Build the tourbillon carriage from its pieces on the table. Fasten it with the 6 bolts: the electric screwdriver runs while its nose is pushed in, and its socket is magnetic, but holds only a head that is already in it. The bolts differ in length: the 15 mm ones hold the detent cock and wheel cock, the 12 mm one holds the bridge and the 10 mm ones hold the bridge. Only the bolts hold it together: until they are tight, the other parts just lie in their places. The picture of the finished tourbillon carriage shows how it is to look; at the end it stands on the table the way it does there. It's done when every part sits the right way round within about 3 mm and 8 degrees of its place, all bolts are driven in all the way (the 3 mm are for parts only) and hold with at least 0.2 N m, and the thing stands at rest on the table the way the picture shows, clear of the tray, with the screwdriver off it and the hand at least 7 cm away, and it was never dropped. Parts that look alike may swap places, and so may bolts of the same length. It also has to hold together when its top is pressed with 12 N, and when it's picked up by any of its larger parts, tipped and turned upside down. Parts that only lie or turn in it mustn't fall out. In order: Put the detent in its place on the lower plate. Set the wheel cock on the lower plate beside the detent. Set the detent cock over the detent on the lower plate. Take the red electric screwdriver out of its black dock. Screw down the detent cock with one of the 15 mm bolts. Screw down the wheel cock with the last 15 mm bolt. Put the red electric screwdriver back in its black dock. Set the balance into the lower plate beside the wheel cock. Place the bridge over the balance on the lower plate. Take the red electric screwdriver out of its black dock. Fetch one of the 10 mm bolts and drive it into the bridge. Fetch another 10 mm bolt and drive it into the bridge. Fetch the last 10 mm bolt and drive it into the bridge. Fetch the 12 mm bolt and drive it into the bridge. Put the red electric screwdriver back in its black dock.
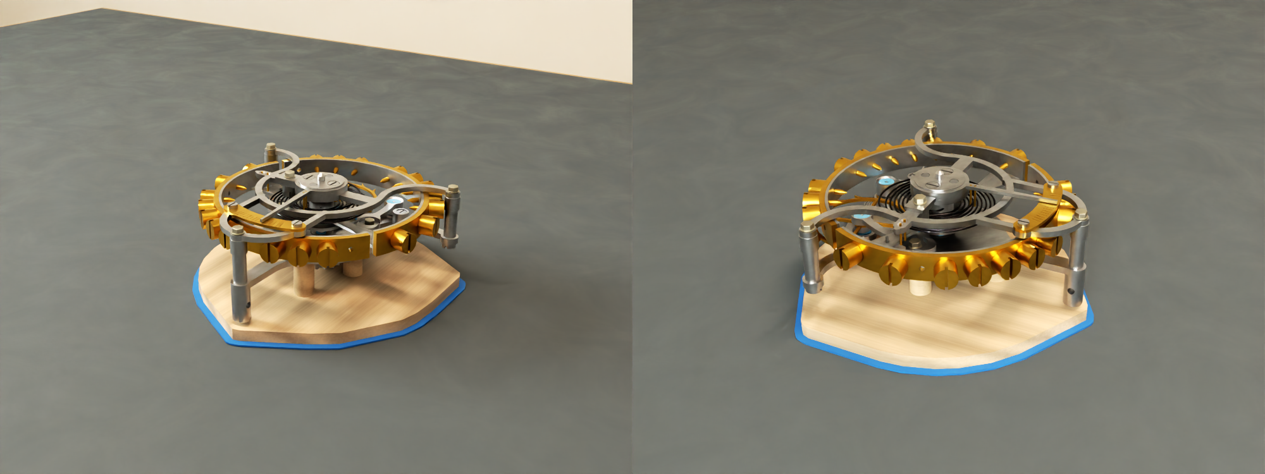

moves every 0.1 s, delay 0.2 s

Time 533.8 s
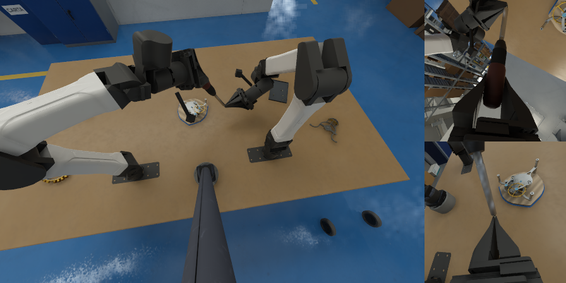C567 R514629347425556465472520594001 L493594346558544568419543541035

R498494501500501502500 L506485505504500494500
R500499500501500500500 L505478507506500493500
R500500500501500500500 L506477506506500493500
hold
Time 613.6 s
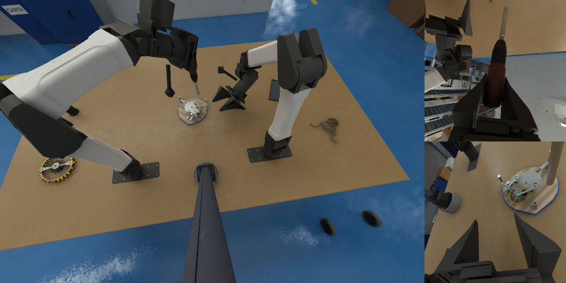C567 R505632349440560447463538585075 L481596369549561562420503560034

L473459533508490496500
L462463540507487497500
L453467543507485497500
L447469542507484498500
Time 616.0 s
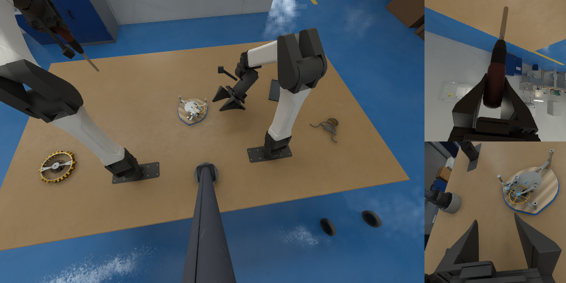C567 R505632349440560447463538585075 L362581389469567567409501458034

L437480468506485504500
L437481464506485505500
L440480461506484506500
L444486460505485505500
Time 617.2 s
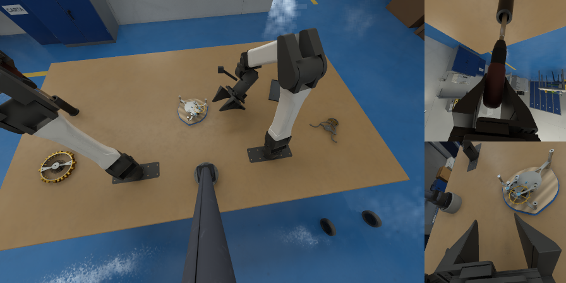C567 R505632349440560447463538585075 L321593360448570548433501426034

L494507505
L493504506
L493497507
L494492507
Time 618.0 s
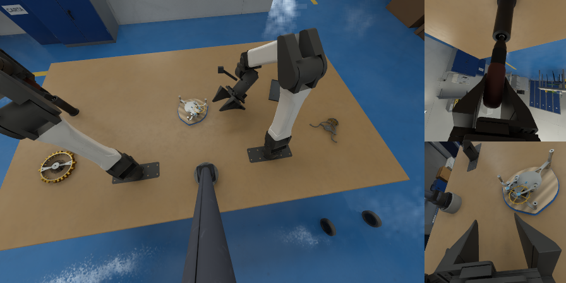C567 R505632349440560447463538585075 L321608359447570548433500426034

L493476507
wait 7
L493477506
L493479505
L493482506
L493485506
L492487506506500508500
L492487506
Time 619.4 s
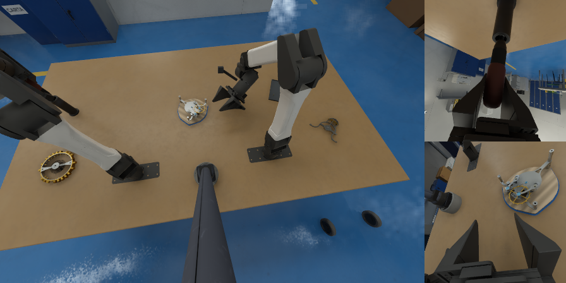C567 R505632349440560447463538585075 L321609359447570548433501426034

L491485506
L492484506506499507500
L494487503504499505500
L497493500502499503500
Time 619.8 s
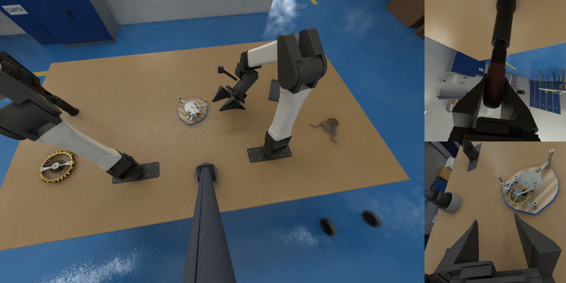C567 R505632349440560447463538585075 L321612359447569549433500426034

L500498498500500501500
L502502497499500500500
L503502498499500499500
hold
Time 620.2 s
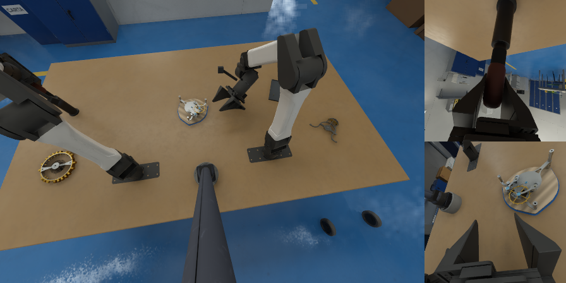C567 R505632349440560447463538585075 L321613359447569549433501426034

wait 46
L502502499499500500500
L502501501500500500522
hold
L501501500
hold
hold
L503498498
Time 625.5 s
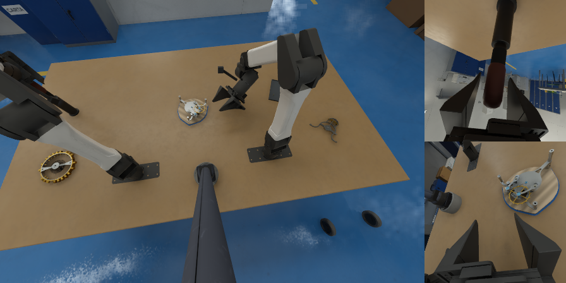C567 R505632349440560447463538585075 L321613359447569549433501426056

L506495495
L512489492
L516483489
L514481487
L512483488500500500460
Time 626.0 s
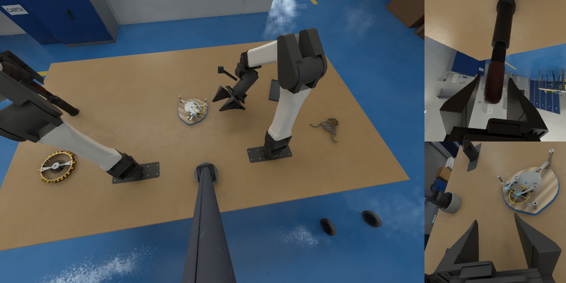C567 R505632349440560447463538585075 L324610357447570549433501426056

L507492488499500500460
L501500485497501499470
L494509476495502498500
L489515466493502498500
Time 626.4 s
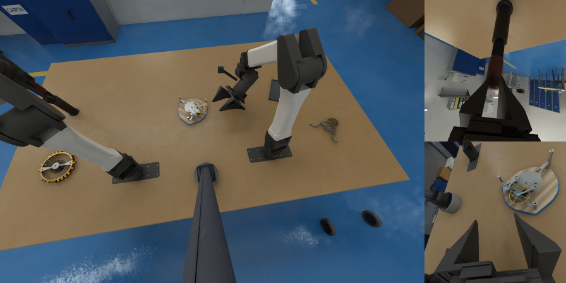C567 R505632349440560447463538585075 L326607353447570548433500426013

L485520456491503497500
L483523449490504496500
L483526444490505496500
L485529441491505495500
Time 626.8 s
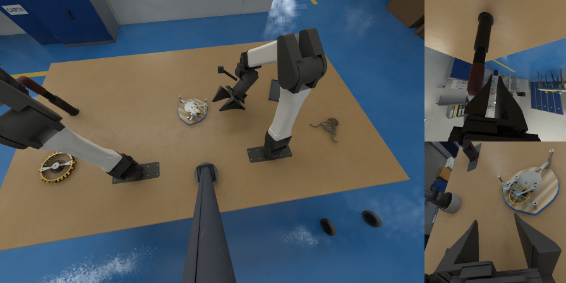C567 R505632349440560447463538585075 L321612340450575543431495428013

L490531440491505494500
L493531439492505493500
L498530439494505493500
L502530439495506493500
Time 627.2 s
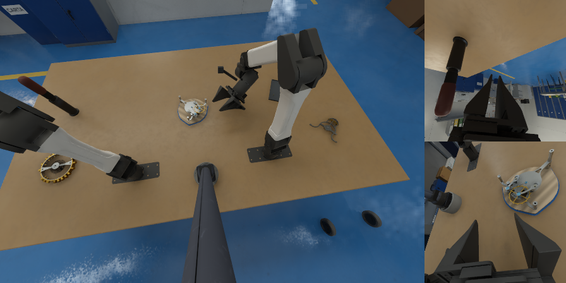C567 R505632349440560447463538585075 L316621320457582537426492433013

L507530439496506493500
L510531439497506493500
L513530441499506493500
L515529442500506494500
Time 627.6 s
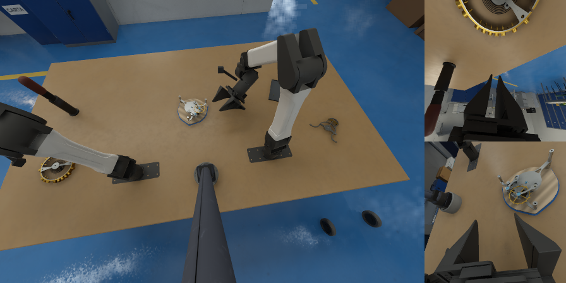C567 R505632349440560447463538585075 L317630299464586536422493438013

L515527450501505495500
L512526461501504496500
L507526476501503497500
L504525487
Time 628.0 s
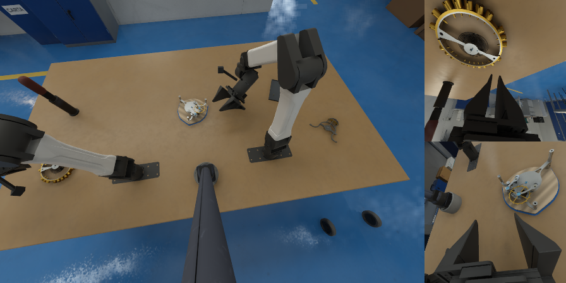C567 R505632349440560447463538585075 L321639281471588538418497443013

L501521496
L499515501
L498509500
hold
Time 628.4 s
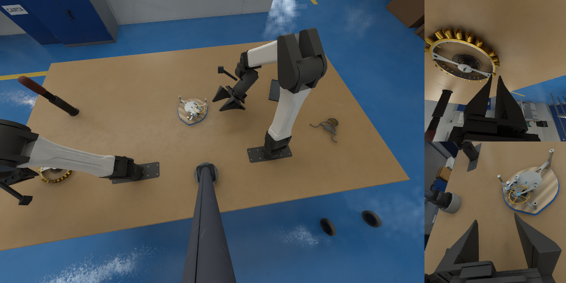C567 R505632349440560447463538585075 L321646278473588538417499444013

L501504501501500499500
hold
hold
L501503502
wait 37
L501506502
L502509504501500498500
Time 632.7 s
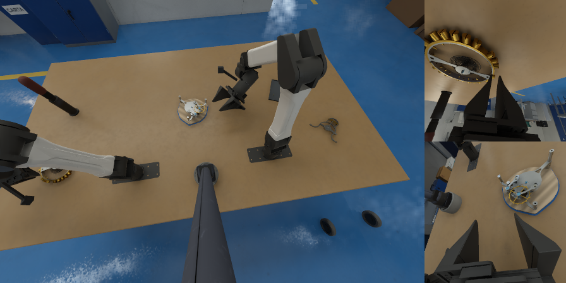C567 R505632349440560447463538585075 L321646278473588539417499444013

L502512505
L502514506502500498500
L500513505
L499511504
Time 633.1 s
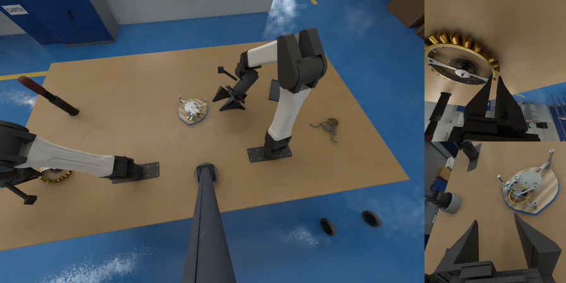C567 R505632349440560447463538585075 L321650279474588539417501444013

hold
hold
hold
L501503502500500499487
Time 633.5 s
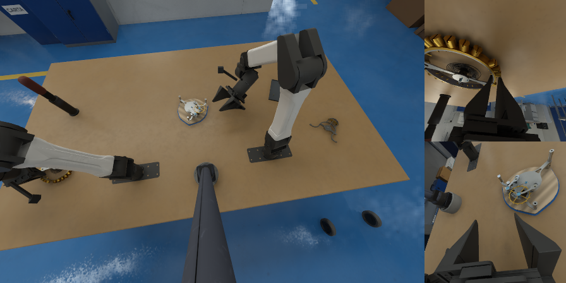C567 R505632349440560447463538585075 L321652279474588540417501444013

hold
hold
hold
hold
hold
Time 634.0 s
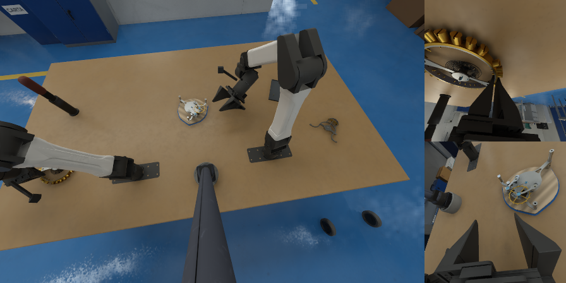C567 R505632349440560447463538585075 L321652280474588540417501444005

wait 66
L501496502501500500500
L500488505503500501500
L500480508
R500501500499500499460 L502472512504500501500
R499502500502499501460 L503465519506499501500
R498502501505497502460 L505462530508498501500
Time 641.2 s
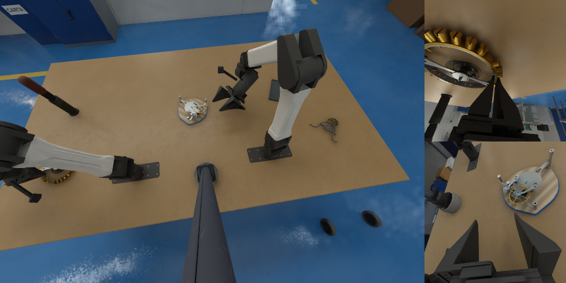C567 R505632349440560447463538585064 L322650281477588540417504444005

R495503502512495506471 L511463544510498500500
R491502502519492509500 L519467556513498498500
R488501502526489512500 L526470562514498496500
R485500502530487514500 L532472565515497493500
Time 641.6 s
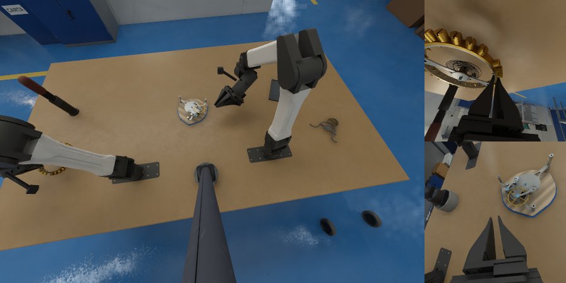C567 R504633350439562451457526587013 L326641292477586546419509443005

R485499503533485516500 L536472564515498492500
R484498504534485516500 L539472562515498491500
R484497504534485516500 L543471559515499490500
R484495504534485515500 L545469557515499489500
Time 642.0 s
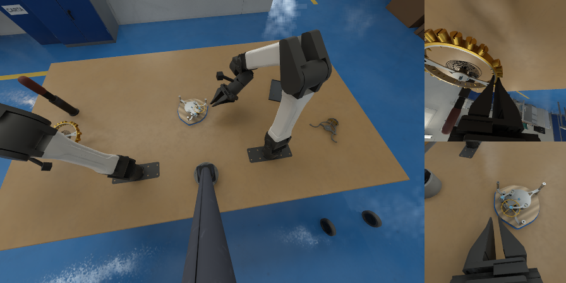C567 R498632351434566465442484580013 L337635312484581556422524442005

R484495504534485515500 L549469555515500488500
R483494504535485515500 L553470552515500487500
R482494504535485515500 L557472548514501485500
R482493503535485515500 L560473545514502484500
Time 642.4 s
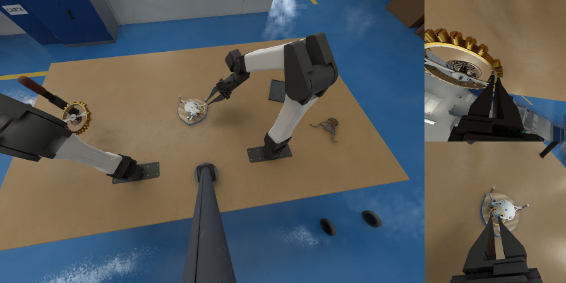C567 R493631353426564479437445555013 L353629329494576565427541445005

R482492503535486515500 L562472540513502483500
R482491503535487515500 L564470535512503483500
R481488502535487515500 L565469530511503482500
R481486502536487515500 L567469528511504480500
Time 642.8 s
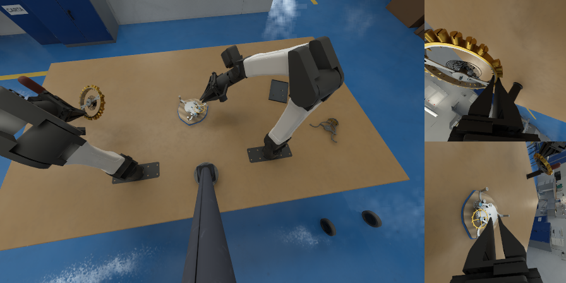C567 R486628354417555491444419516013 L373624340508570571436558450005

R481484501536488515500 L569470523510505479500
R482482499536488516500 L571469518509506478500
R482480496535489516500 L572468512507507477500
R483478495536490516500 L573468506506507477500
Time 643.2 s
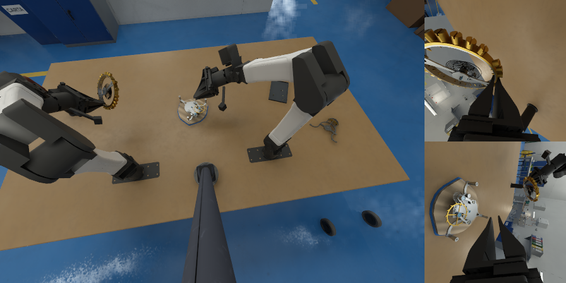C567 R480622354409541498461412472013 L395618347524564573449573454005

R484476493536490517500 L573468500504508476500
R485475492536490517500 L574468495503509475500
R486475490536491517500 L573467489501511474500
R487474487536492518500 L571467483499511474500
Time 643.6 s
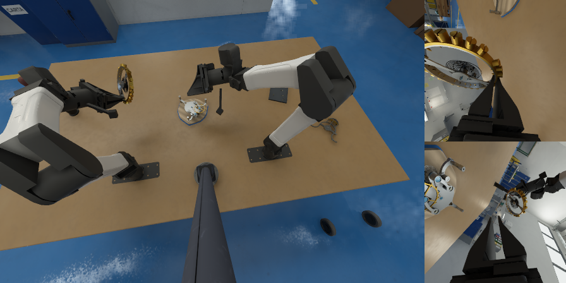C567 R474615352403522500483427434013 L418613346544556570466582455005

R490473485535493519500 L568468476497512475500
R493471483535494519500 L565468471495513475500
R495471481534495519500 L560470467494514476500
R496471478532495518500 L553472466494514477500
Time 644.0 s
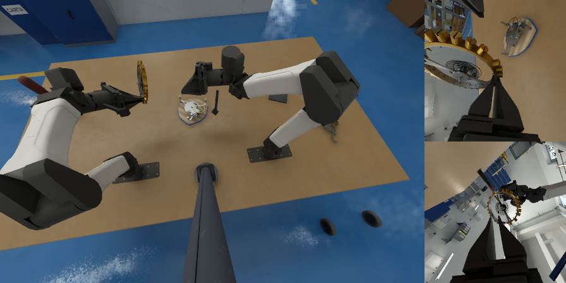C567 R470605348400501497503459409013 L441607338565549559484584449005

R495475480527496516500 L542475471496512481500
R492479484520497512500 L531477477499510485500
R490485488513498508500 L519479486502507490500
R490492492507499504500
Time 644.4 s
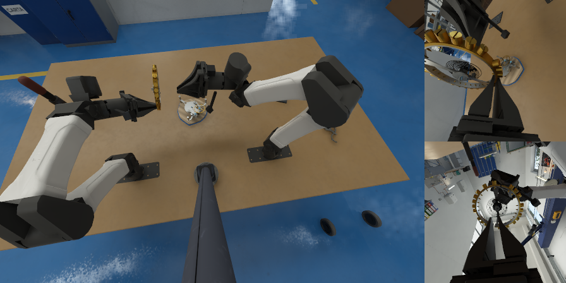C567 R468596342402484489512492401013 L455604328579541545494579438005

R492496496 L506482498507504495500
hold
hold
hold
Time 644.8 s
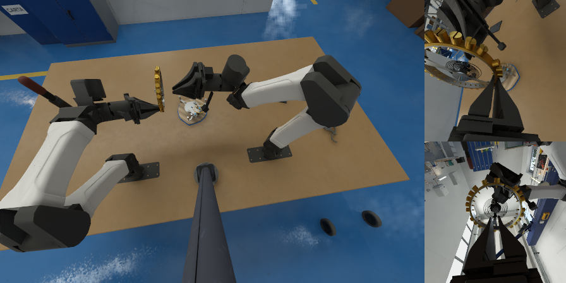C567 R465594340403481487513498401013 L457603326581540543496577436005

hold
hold
hold
hold
hold
hold
hold
hold
hold
hold
hold
hold
hold
hold
R498499501
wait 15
R498498501
hold
hold
hold
hold
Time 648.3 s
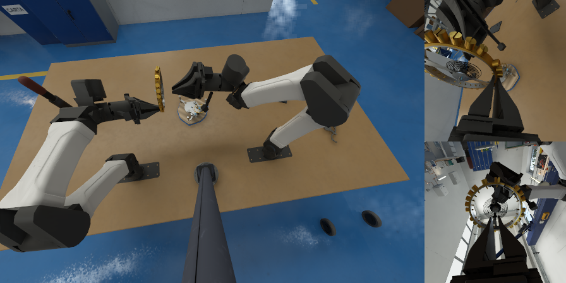C567 R465594340403481487513498401013 L457603326581540543496577436005

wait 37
R497499500
R494499500501500499500
R490498499
R487498498501500498500
R485498498
R486497498
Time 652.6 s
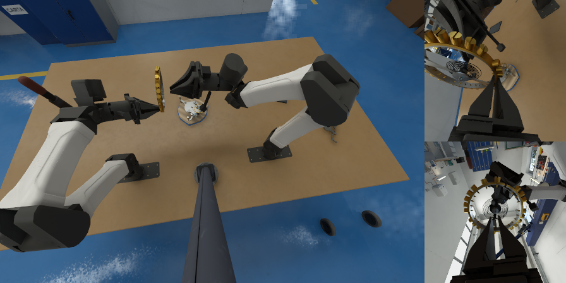C567 R463594339402483487514499401013 L457603326581540543496577436005

R487497499
R489498498
R490499499
R493499499
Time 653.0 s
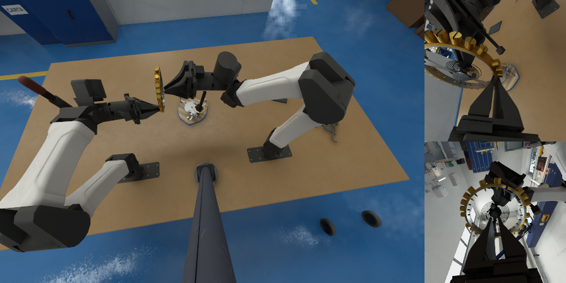C567 R458593338402483487514499401013 L457603326581540543496577436005

R495499500
hold
hold
R497499500500499500487
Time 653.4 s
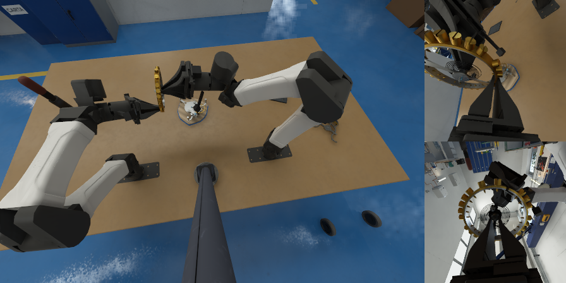C567 R457593338402484487514499401013 L457603326581540543496577436005

hold
hold
hold
hold
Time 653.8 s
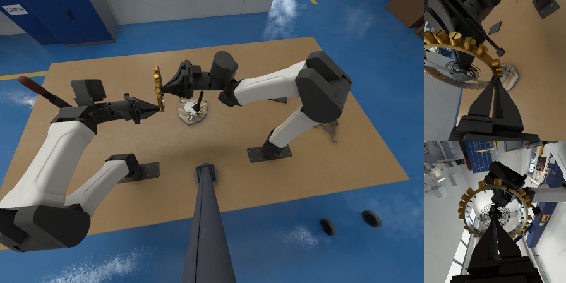C567 R457593338402483486514499401003 L457604327581540543496576436005

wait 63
R498493500502500502500 L503486499508504497500
R499476500506501508500 L502494499504502499500
R500465500508501511500 L502499499501501500514
R500463500508501512500 L501499499501501500512
hold
L501499499
L501498498
L498497497
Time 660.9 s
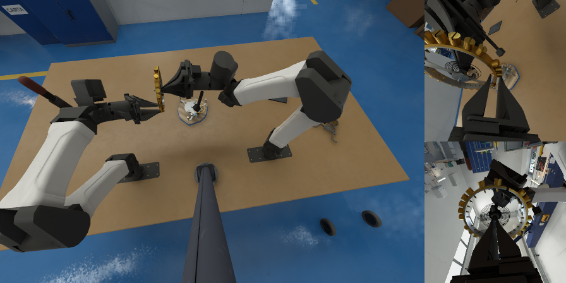C567 R457592338402483487514499401003 L457604327580541543496577436017

L494495495
L487493493
R501464500509501511500 L482492493501501501500
R501465502509502510500 L479494493502502504500
R499467507510503508500 L479499495503505509500
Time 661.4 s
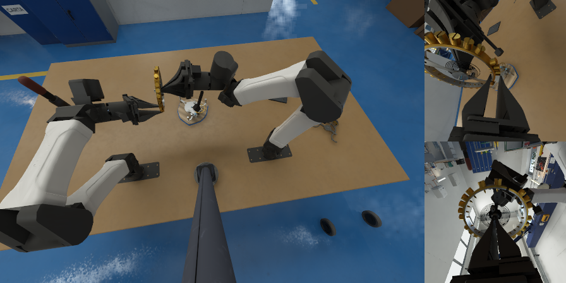C567 R457592338402483487514499401003 L454603325581541543495576436017

R493471515511505504500 L479509498505509516500
R485474525514508499500 L480518503506512522500
R476479537517511492500 L480526508507515527500
R472486544519513486500 L478529512507517529500
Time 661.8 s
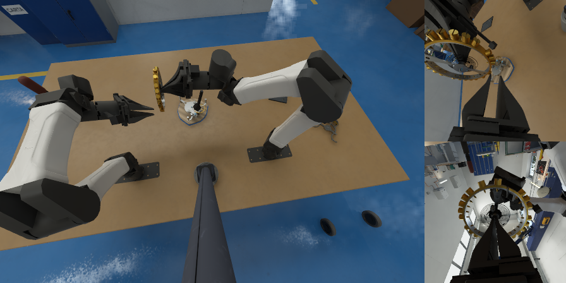C567 R456594341401490488512501401003 L447604324577550539481577440017

R474494544520512480500 L477530514507519530500
R479500538522508477500 L476530516507521530500
R486503530522503475500 L475528517507522530500
R493503524522499475500 L473526519507523529500
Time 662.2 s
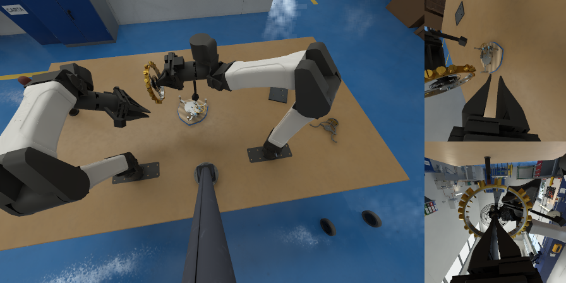C567 R449602354402522501502514401003 L440614327564571530444569454017

R500502519521495475500 L472524520506523529500
R506500516521492475500 L471522522505524529500
R512499512519489474500 L471520523504525528500
R517499510518486474500 L472517524504524526500
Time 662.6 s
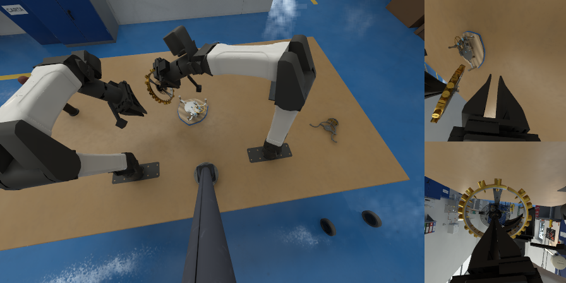C567 R451616360421561506514528405003 L431623333542588521414547478017

R522499507515483473500 L474514523503522524500
R526499504513481473500 L478510521502519520500
R528498502511479473500 L483507517501515516500
R529498500509479473500 L489504512501510511500
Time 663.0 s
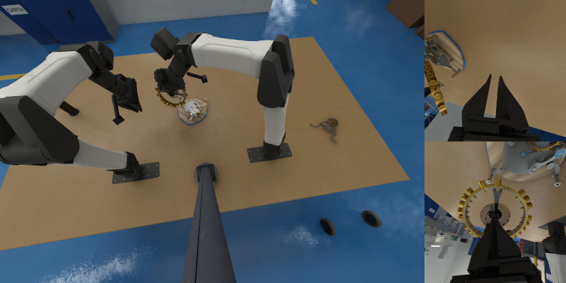C567 R462623361452588505543528414003 L421628341519597516402518505017

R527498499506480475500 L494502507
R522500499504482479500
R515502500502487484500
R508504502501491489500
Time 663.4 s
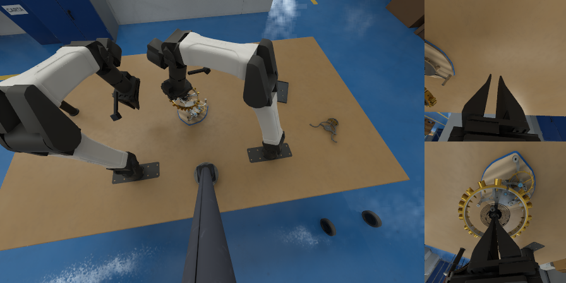C567 R475627359487599502570511430003 L418630344509599515401507515017

R503503503501496494500
R500500504
hold
hold
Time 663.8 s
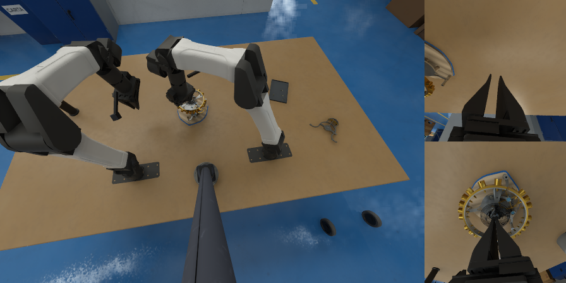C567 R479632358503600499577497437003 L418630344509599515401507515017

hold
R498493504502499501500
hold
hold
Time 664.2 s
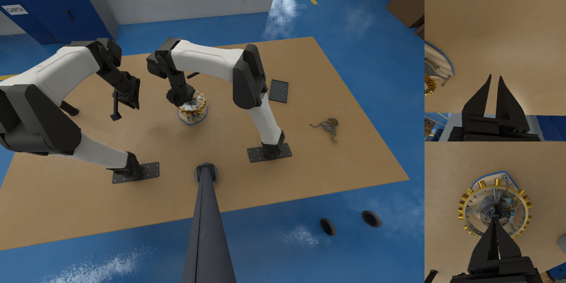C567 R479632359503600499577497437003 L418630344509599515401507515017

R498490503
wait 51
R499491504
R500493505
R499495505502500501500
R499497505
R499498505
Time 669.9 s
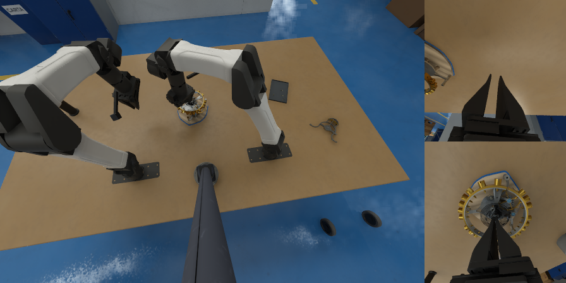C567 R479633359503600498578497437003 L418630344509599515401507515017

R498498505503499502500
R498498506
R499497506
R499495504
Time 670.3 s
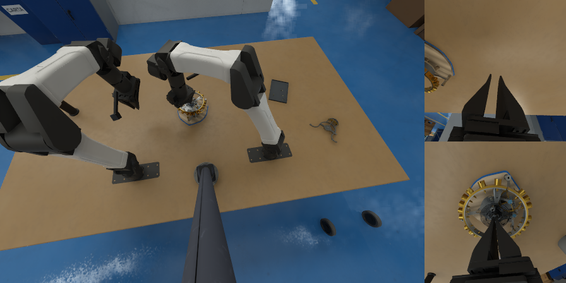C567 R478635359503600498578496437003 L418630344509599515401507515017

R499494502503499502500
R499494502
R498494502503500503500
R498493502
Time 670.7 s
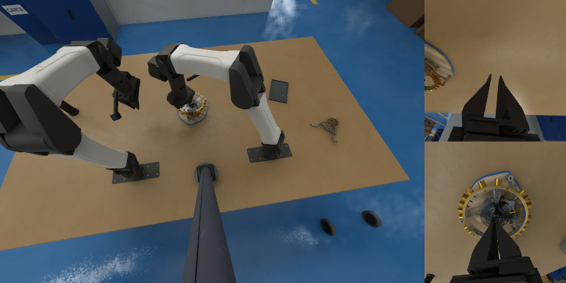C567 R478637359503600498578496438003 L418630344509599515401507515017

R498492503
R498490503
hold
R498489502
